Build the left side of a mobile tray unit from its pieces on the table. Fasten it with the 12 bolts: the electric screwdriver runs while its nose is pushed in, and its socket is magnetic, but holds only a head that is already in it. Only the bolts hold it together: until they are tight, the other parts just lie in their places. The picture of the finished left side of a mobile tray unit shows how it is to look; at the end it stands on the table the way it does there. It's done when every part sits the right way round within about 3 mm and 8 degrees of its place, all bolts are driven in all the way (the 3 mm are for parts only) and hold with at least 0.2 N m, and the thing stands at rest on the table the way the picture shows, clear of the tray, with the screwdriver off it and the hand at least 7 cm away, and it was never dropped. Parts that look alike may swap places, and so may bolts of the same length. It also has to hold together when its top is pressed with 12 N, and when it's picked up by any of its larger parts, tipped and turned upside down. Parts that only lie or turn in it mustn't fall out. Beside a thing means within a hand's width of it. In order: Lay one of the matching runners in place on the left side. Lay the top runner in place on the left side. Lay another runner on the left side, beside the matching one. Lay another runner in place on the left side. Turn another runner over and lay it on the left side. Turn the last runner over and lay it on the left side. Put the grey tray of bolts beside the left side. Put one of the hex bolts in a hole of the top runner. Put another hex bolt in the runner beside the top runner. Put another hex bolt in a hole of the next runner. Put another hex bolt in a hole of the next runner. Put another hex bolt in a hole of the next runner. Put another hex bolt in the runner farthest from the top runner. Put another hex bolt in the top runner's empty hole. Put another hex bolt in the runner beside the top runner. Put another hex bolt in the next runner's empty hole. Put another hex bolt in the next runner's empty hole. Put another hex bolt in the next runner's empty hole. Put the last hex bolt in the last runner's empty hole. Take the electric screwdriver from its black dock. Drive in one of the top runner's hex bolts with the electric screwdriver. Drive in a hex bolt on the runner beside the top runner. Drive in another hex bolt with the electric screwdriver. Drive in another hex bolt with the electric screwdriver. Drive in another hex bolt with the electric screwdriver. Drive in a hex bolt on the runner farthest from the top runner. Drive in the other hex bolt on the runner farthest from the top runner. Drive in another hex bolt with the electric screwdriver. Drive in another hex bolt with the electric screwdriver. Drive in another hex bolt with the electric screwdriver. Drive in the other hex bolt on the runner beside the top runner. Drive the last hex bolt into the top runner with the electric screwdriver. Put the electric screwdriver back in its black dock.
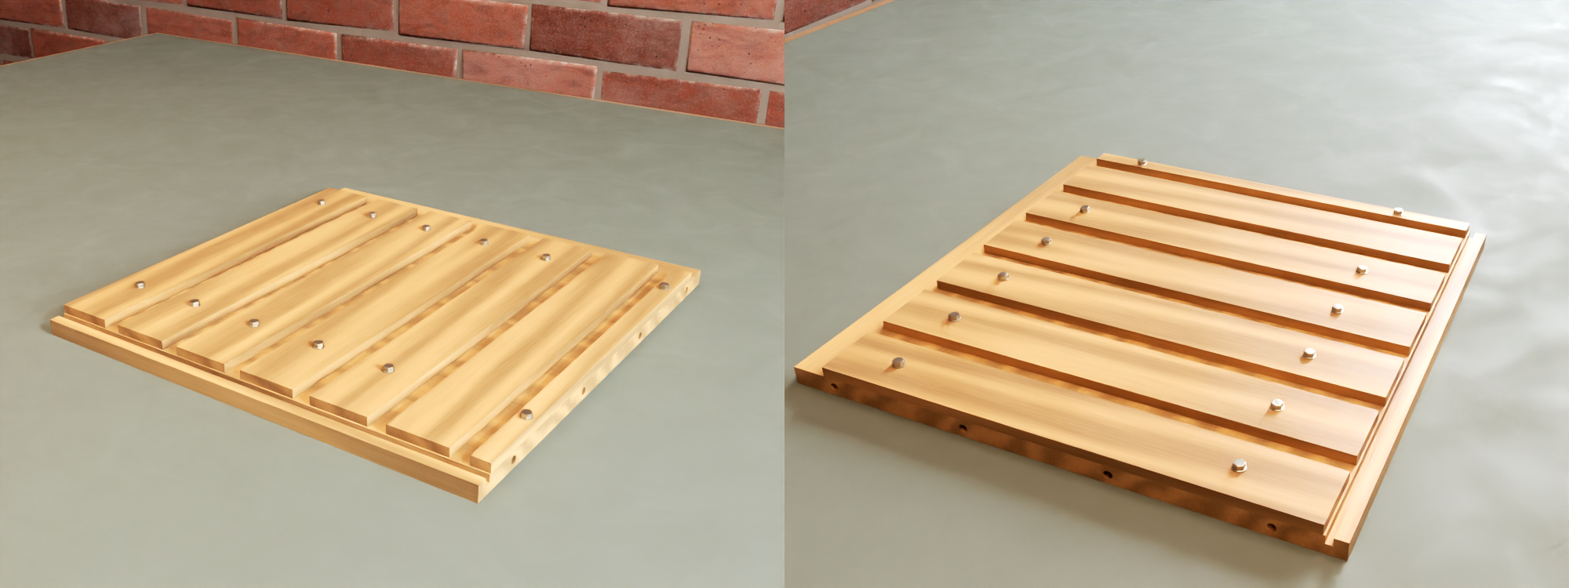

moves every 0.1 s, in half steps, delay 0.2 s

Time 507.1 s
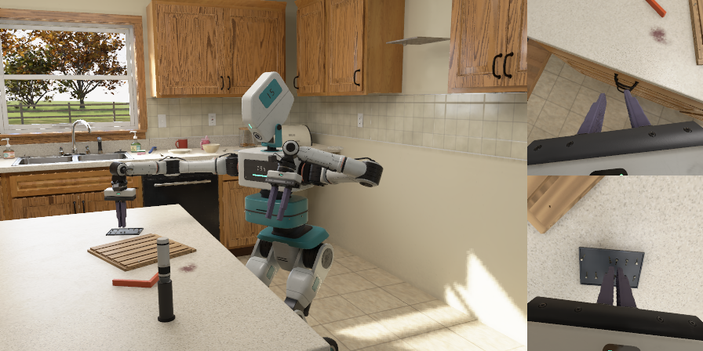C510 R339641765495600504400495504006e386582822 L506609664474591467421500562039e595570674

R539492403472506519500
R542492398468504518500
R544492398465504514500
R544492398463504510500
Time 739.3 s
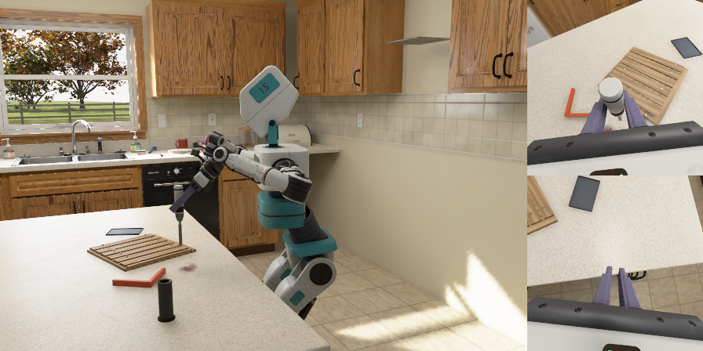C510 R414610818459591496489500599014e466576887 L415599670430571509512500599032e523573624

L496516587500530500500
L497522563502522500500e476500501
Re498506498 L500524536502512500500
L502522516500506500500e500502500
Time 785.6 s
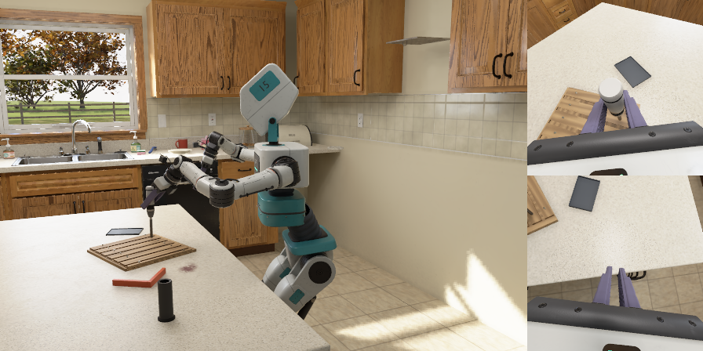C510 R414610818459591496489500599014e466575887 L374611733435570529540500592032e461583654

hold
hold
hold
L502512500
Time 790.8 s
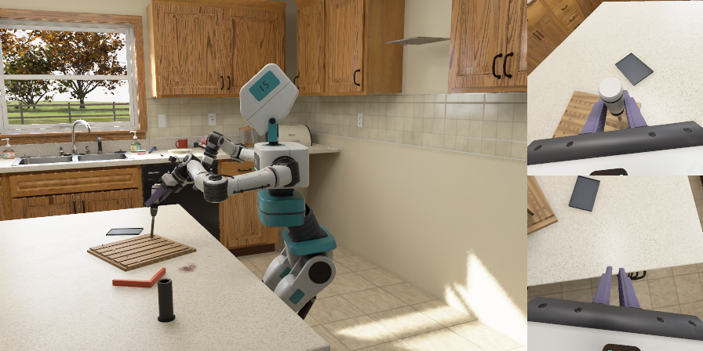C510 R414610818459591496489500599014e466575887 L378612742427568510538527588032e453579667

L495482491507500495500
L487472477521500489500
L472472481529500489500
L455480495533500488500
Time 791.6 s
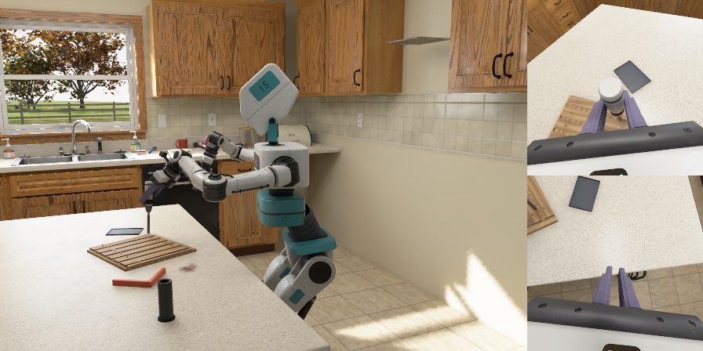C510 R414610818459591496489500599014e466574887 L368607741435571526540504591032e454580665

L500510502
L506508497
L506504499
L502504504
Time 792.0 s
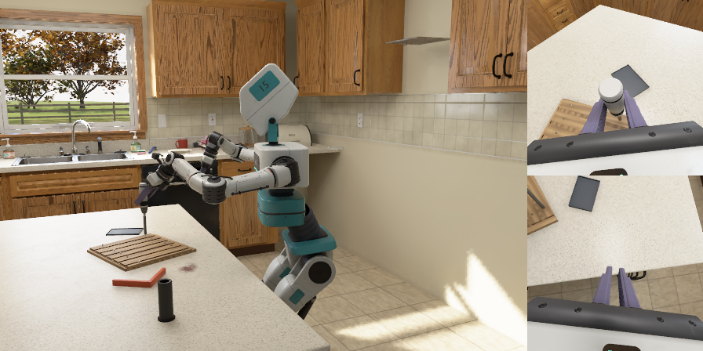C510 R414610818459591496489500599014e466574887 L365609742435570529540499592032e454582665

L501500506
L496500504
L496500498
L497500494
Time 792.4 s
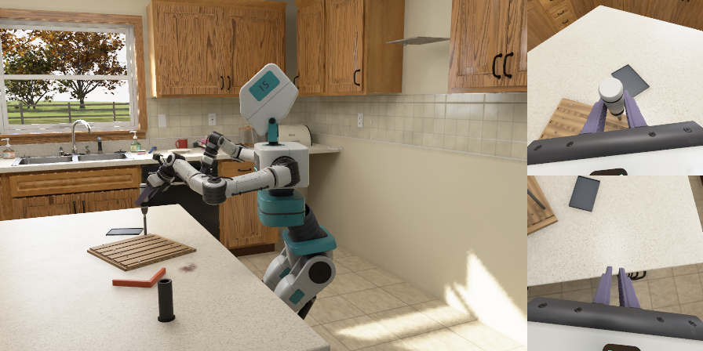C510 R414610818459591496489500599014e466575887 L365610742435570528540500592032e453582666

L499500494
L502500496
L504504500
L502508500e500496498
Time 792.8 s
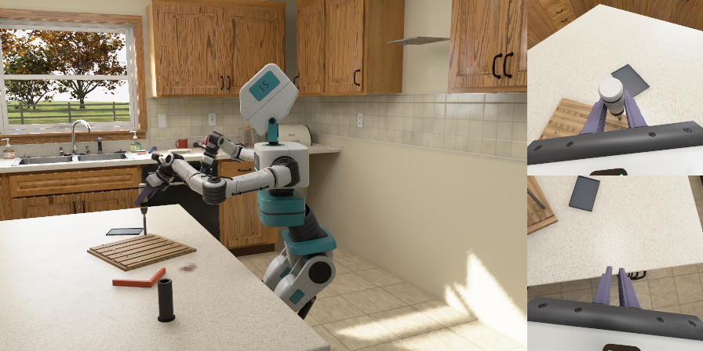C510 R414610818459591496489500599014e466575887 L365610742435571529540499592032e454582665

L502512500
L502514500
hold
hold
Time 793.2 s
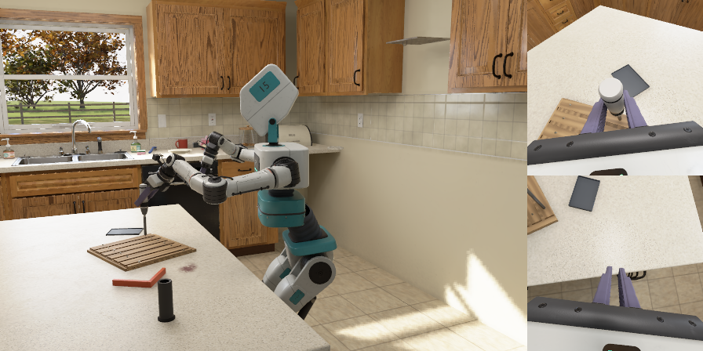C510 R414610818459591496489500599014e466575887 L365610742435570529540499592032e454582664

hold
hold
hold
hold
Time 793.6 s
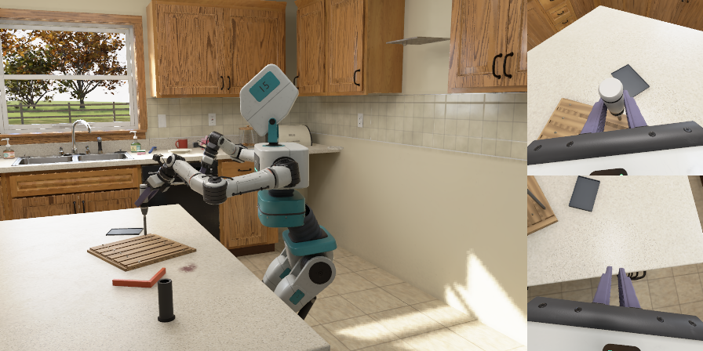C510 R414610818459591496489500599014e466575887 L365610742435570529540499592032e454582664

L500514500
L500516500
hold
hold
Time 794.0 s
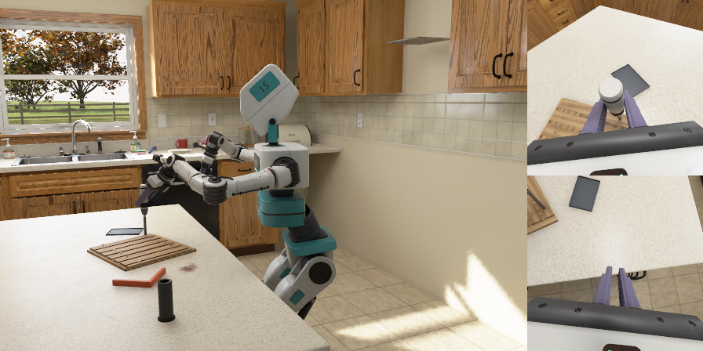C510 R414610818459591496489500599014e466575887 L365611742435570529540499592032e454582665

hold
hold
L502514500
hold
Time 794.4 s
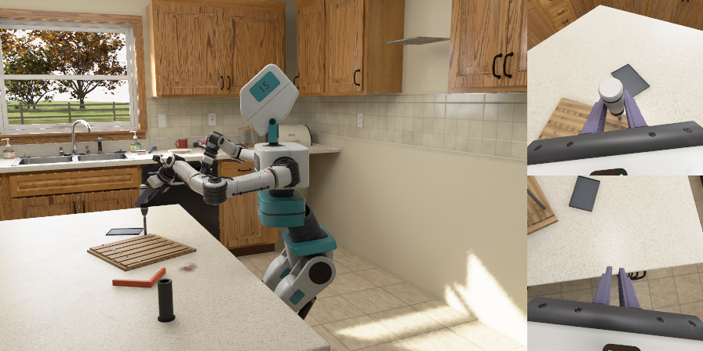C510 R414610818459591496489500599014e466575887 L365611742435570529540499592032e454582665

hold
hold
hold
hold
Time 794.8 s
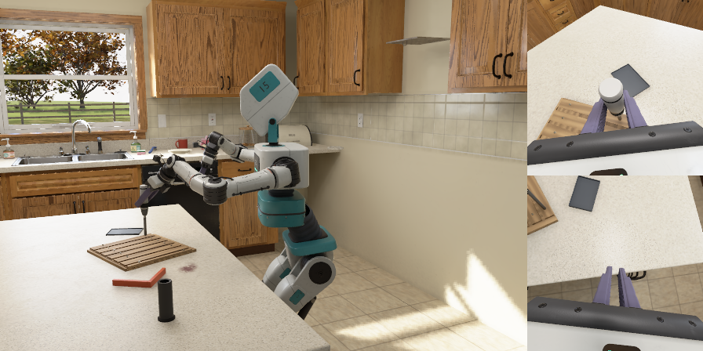C510 R414610818459591496489500599014e466575887 L365611742434570529540500592032e454582664

hold
hold
hold
hold
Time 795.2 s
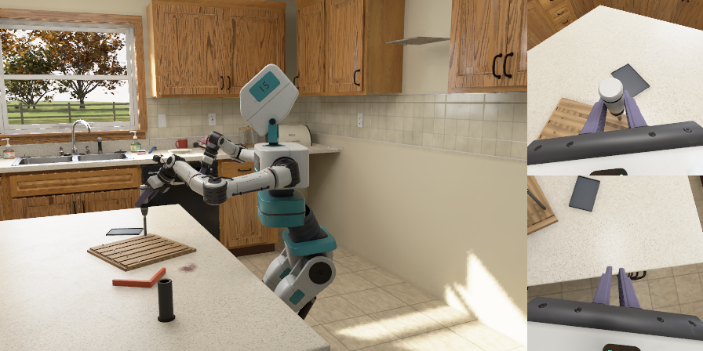C510 R414610818459591496489500599014e466575887 L365611742435570529540500592032e454582664

L500514500
hold
hold
hold
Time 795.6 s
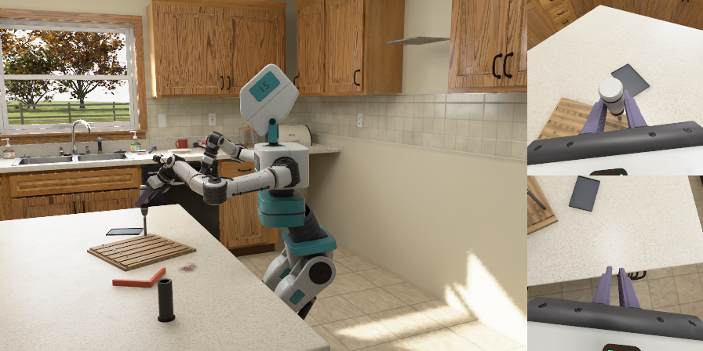C510 R414610818459591496489500599014e466575887 L365611742435570529540499592032e454582665

hold
hold
hold
hold
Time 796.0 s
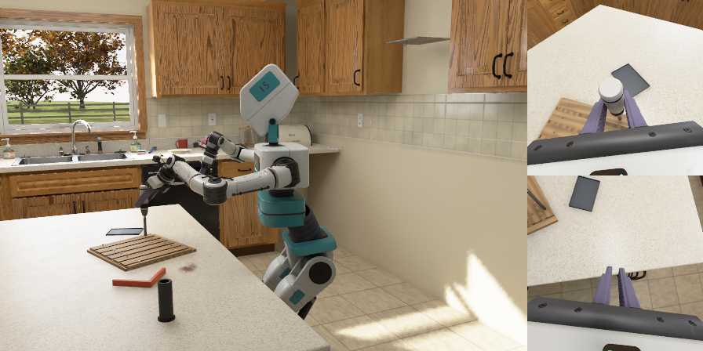C510 R414610818459591496489500599014e466575887 L365611742435570529540499592032e454582665

hold
hold
L502512500
hold
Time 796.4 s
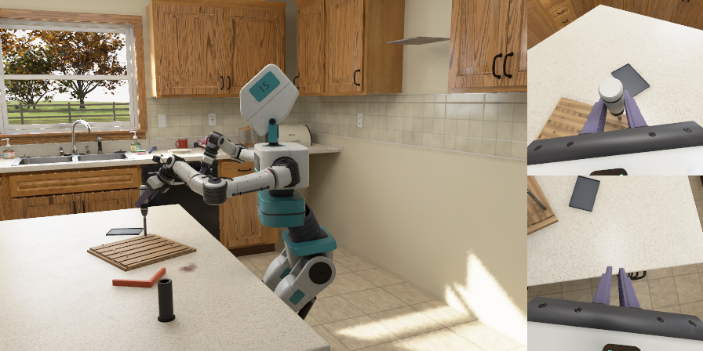C510 R414610818459591496489500599014e466575887 L365612742434570528539499592032e454582665

hold
L500514500
hold
L502514500
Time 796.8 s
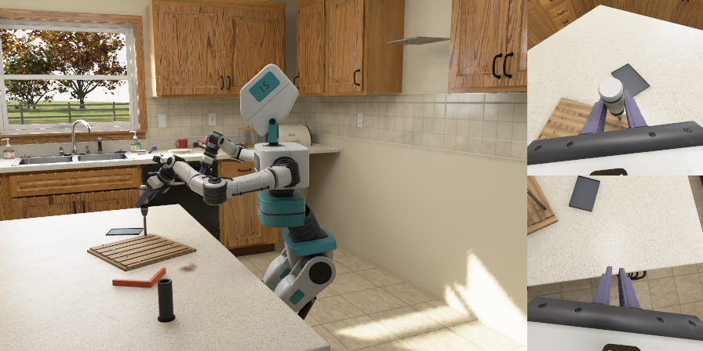C510 R414610818459591496489500599014e466575887 L365612742435570529540499592032e454583664

hold
hold
hold
hold
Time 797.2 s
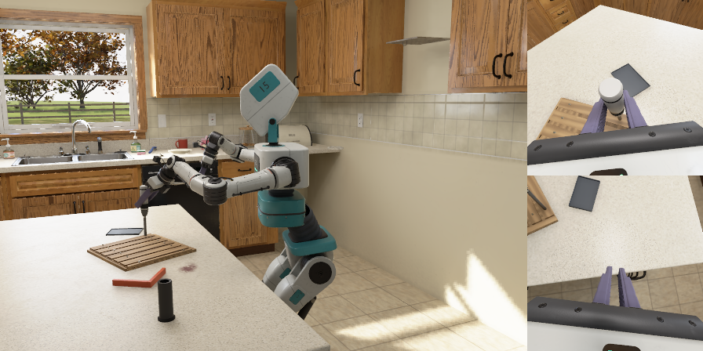C510 R414610818459591496489500599014e466575887 L365612742434570529540500592032e454583664

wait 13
L500512498
L500508500
L498504496502500496500
L495502491507500493500
L490502481515500492500
L487504473523500489500
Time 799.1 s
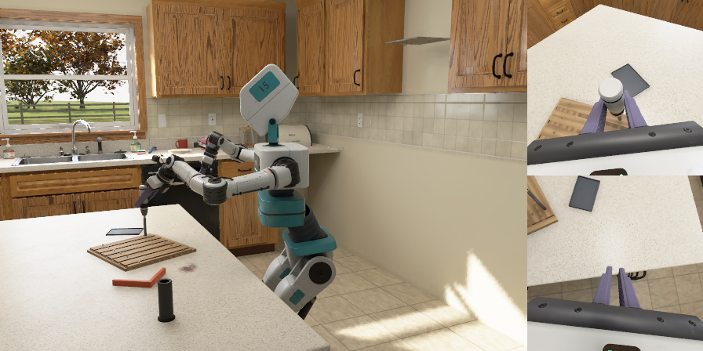C510 R414610818459591496489500599014e466575887 L365611741436570531540496591032e454582664

L486506467529500487500
L486508465531500486500
L488506469527500489500
L492500481517498492500
